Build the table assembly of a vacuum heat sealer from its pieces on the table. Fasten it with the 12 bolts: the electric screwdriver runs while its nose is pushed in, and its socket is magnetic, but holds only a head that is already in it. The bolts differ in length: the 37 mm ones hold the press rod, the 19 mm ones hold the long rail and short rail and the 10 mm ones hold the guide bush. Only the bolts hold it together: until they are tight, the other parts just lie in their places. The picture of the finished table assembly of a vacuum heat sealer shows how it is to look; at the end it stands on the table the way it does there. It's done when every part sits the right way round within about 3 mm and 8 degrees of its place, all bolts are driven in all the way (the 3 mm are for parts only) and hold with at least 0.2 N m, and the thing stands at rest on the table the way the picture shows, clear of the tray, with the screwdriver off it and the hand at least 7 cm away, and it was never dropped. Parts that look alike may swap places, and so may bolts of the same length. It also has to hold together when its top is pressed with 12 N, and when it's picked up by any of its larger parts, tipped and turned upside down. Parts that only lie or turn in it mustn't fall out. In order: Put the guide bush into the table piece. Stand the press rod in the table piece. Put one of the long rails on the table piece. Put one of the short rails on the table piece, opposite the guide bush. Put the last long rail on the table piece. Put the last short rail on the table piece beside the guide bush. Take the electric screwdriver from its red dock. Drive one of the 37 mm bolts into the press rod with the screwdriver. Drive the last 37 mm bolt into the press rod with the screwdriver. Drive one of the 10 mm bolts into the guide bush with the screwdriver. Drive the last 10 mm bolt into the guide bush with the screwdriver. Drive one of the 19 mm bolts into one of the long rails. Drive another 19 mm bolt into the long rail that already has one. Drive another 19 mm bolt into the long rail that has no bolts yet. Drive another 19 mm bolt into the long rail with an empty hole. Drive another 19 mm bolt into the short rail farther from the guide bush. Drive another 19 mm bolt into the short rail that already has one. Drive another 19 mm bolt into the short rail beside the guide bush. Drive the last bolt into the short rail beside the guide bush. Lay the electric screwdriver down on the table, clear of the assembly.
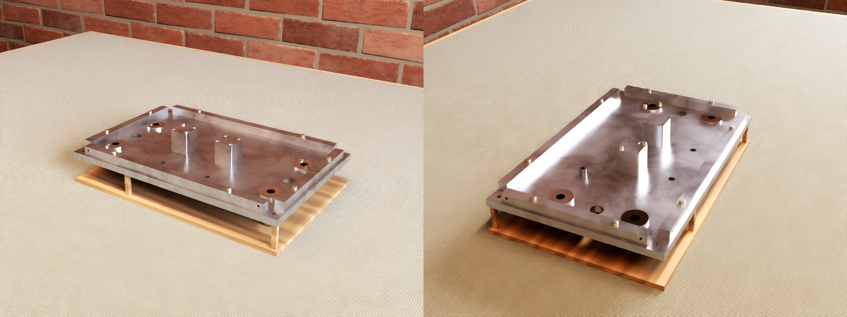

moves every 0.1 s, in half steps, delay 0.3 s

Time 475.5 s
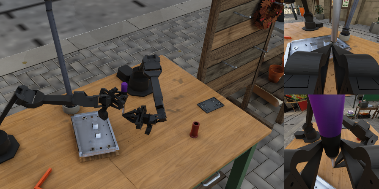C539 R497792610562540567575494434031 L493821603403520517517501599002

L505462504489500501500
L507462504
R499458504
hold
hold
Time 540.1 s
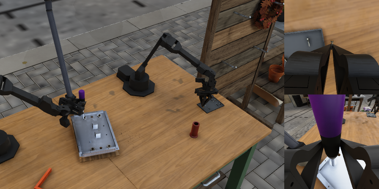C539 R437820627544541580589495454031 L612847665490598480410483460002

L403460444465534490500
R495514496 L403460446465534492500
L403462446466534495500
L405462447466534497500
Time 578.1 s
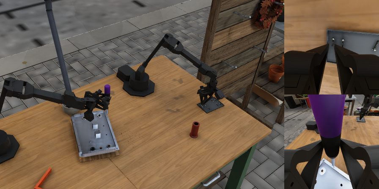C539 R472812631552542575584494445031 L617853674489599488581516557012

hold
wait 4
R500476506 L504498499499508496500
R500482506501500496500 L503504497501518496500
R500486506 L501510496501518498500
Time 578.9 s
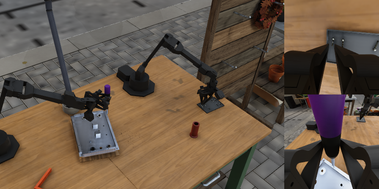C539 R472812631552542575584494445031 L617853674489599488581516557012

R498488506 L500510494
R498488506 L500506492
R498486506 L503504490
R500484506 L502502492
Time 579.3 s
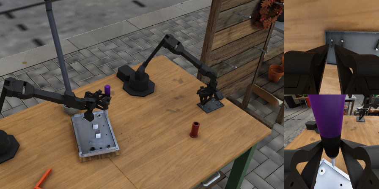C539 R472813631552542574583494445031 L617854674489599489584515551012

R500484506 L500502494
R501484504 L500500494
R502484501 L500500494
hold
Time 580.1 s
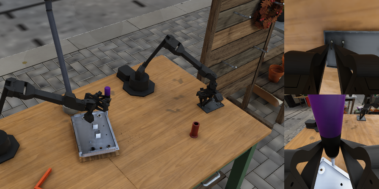C539 R472815631552542574584494446031 L617857674489599489585515551011

hold
L496496491
hold
hold
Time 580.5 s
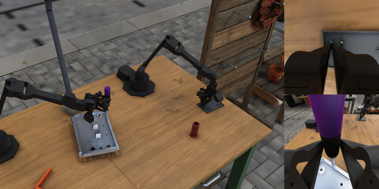C539 R472815631552542574584494446031 L617857674490599489585514551002

hold
hold
hold
hold
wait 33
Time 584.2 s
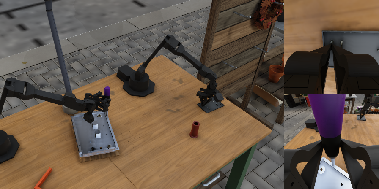C539 R472815631551543574584494446031 L617857674490599489585515551002

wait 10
R502476501 L494486490498502499500
R504480501 L491460489494498498500
R504484501504500495500 L480434482492492498500
R504486501 L460414470486486496500
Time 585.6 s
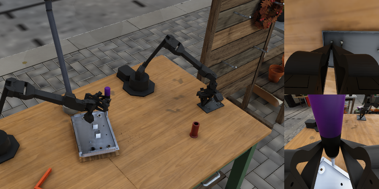C539 R472816631551543574584494446031 L617857674490599489585515551002

R502488501 L445406458481478495500
R500490500503500497500 L424418444478472498500
R498494499501500498500 L407434437474468505500
R498500499 L398444433473468509500
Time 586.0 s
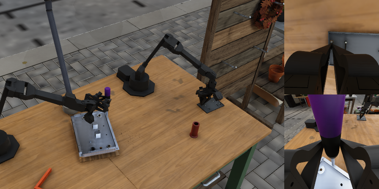C539 R472816631551542575584494446031 L614853673488598487583517554002

R498508499498500499500 L392450431471468515500
R496516499498498501500 L390452433472470519500
R496520499 L390454433473470524500
R494520498 L388458432476474529500
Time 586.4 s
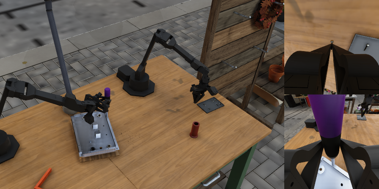C539 R472817631551542575584494446031 L601844665488596474572527564002

R494518498497500503500 L389460430478476533500
L387462428479480538500
L389466428483482541500
R497516497 L391468429488486544500
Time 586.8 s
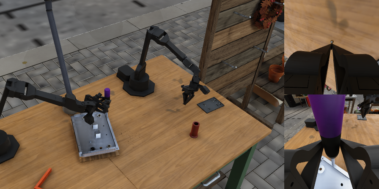C539 R471818631551542575584493446031 L582839654479588458554546571002

L394472432491488547500
L396474434495490548500
L397478437499492549500
L401478438503492549500
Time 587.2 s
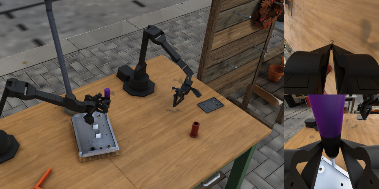C539 R472818631551542575584493446031 L567837645466580450536560571002

R494516498 L405476437505494549500
L409474438506496547500
L411474438508498546500
R496516499 L416470437511498544500
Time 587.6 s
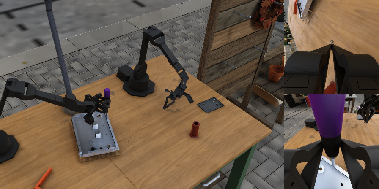C539 R472818631551542575584493446031 L551834635449568447515567572002

L416470437513500545500
R497518497 L417472440515500545500
L417474440515500544500
L418472442517500542500
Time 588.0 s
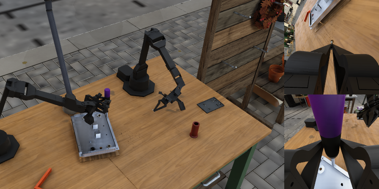C539 R472818631551542575584493446031 L537832627434556450496564577002

L417470446519502543500
R497518497 L417470448522504541500
L420472451522504541500
R496518499 L423472448524504540500
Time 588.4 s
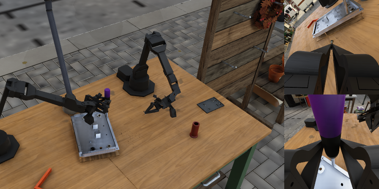C539 R472818631551542575584493446031 L524830619422544455481552583002

L425472448524504540500
R494518498 L427470449525506538500
L428470453523506535500
R494520498 L435470457521506531500
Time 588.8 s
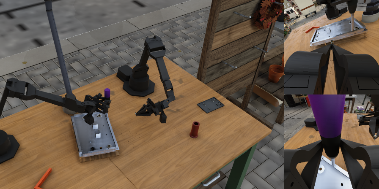C539 R472818631551542575584493446031 L511828612413531462473534590002

L444472464518504526500
L457474469513504520500
R495520496 L467476476510504517500
L478478483505502512500
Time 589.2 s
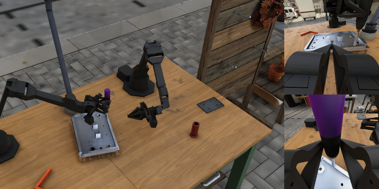C539 R472819631551542575584494446031 L500826605407519468470513595002

L487480488502502509500
R495520496
hold
R495522496
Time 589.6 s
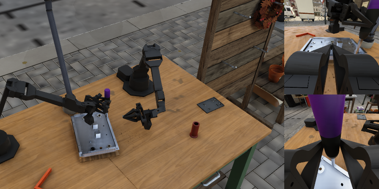C539 R472819631551542575584493446031 L494824602405513471471502596002

hold
hold
hold
hold
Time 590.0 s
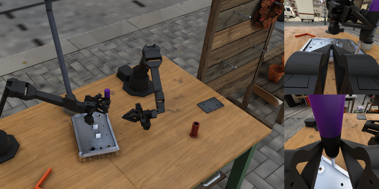C539 R471819631551542575584493446031 L494824602405512472472500596002

hold
hold
R493520496
hold
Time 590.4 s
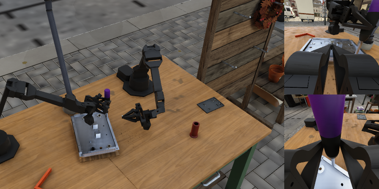C539 R471819631551542575584493446031 L494824602405512472472500596002

hold
hold
hold
hold
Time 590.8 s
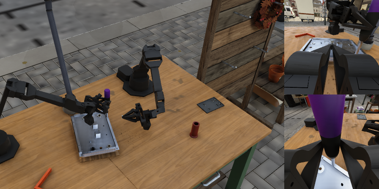C539 R471819631551542575584493446031 L494824602405512472472500596002

hold
hold
hold
hold
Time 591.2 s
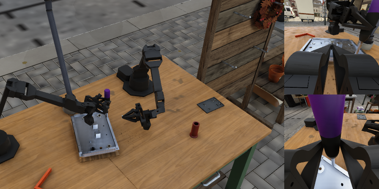C539 R471819631551542575584493446031 L494824602405512472472500596002

hold
hold
hold
hold
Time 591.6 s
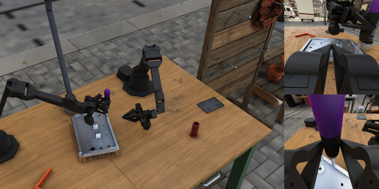C539 R471819631551542575584493446031 L494824602405512472472500596002

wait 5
R495518496497498503500
R499496496498500499500
R504466493502500494500
R508446492503502490500
R510434492506502487500
R510428494
R508422494
R508410494
R508394494
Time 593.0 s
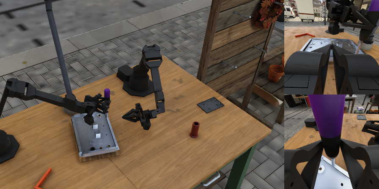C539 R471819631551542575584493446031 L494824602405512472472500596002

R506382493
R505380495504502485500
R505392497
hold
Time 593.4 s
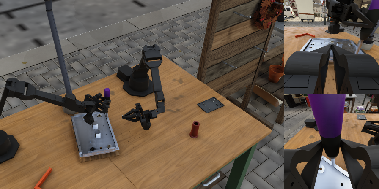C539 R471817631551542575584494446031 L494824602405512472472500596002

R502420499
hold
hold
hold
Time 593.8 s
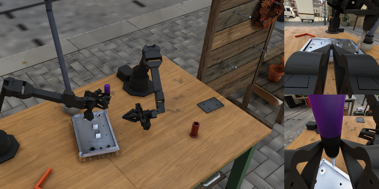C539 R472810631552542574583493445031 L494824602405512472472501596002

hold
hold
hold
hold
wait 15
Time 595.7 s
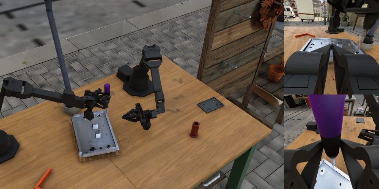C539 R472810630552542574583493445031 L494824602405512472472501596002

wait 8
R505430497 L497484495496498501500
R518424488505504489500 L499482498496490499500
R532414475503506490500 L498480499494484498500
R550408462502510492500 L497476503492478498500
R562410447502512492500 L499468504490476497500
R572412435502514494500 L499470502492478500500
R578410428502514494500 L498474501492482500500
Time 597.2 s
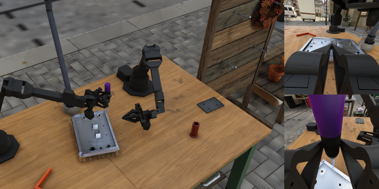C539 R474806629553542574583493444031 L494825602406512467467499594002

R578406426500514492500 L498476499494488500500
R575408431501512490500 L496474499492492500500
R566418439501510490500
R555430451500508492500
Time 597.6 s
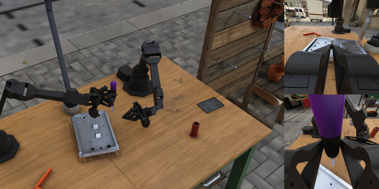C539 R484798620557542570579494439031 L494825602411512457456500590002

R542442462500506492500
R528450474
R514456485503502490500
hold
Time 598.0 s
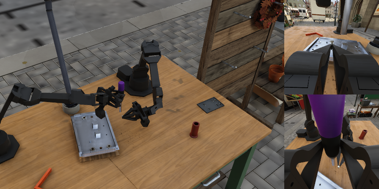C539 R493792612561543567576494435031 L494825602412512454454500589002

R503458497
hold
hold
hold
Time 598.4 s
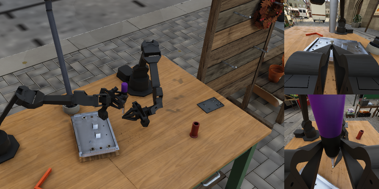C539 R497792609562543566575493434031 L494825602412512454454500589002

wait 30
L501474496494504498500
L508472492496506499500
L511460491494508498500
L513452491
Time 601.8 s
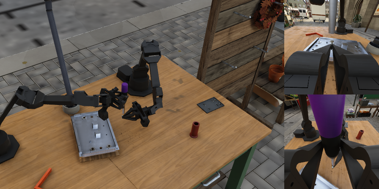C539 R497792609562543566575493434031 L494825602412512454454500589002

L512458495
L508462500
L506462502494498500500
L504460501
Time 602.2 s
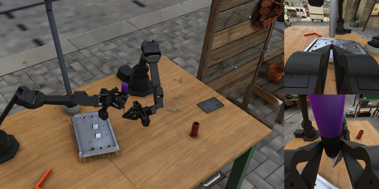C539 R497792609562543566575493434031 L495823602410513458457500590002

L504462499494498500500
L504462499
L504464499492498500500
L504466501490500499500
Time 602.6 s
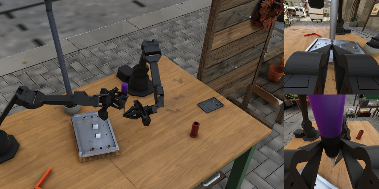C539 R497792609562543566575493434031 L495821602410513458457500590002

hold
L506468502
hold
hold
L502462499
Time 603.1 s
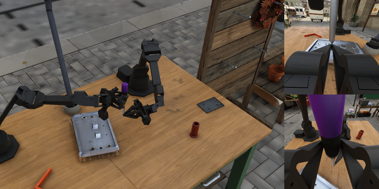C539 R497792609562543566575493434031 L495820602410513458457500591002

L502456494487498501500
L502454494
hold
hold
L500456494
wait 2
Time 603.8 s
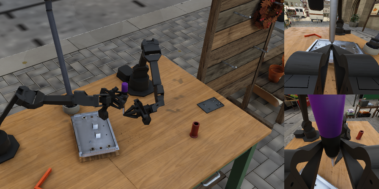C539 R497791609562543566575493434031 L495820602410513458457500590002

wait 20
L502458494
L504460493490498499500
L508462494
L510470492494498500500
L510478492496498501500
L511480491
hold
L504470495492498500500
L501458498490500499500
L499454498
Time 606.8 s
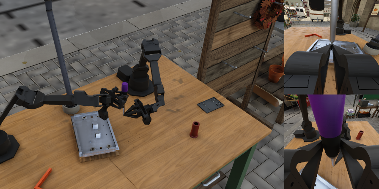C539 R497791609562542566575493434031 L496820602411513457457500590002

hold
L499458498489500501500
hold
hold
hold
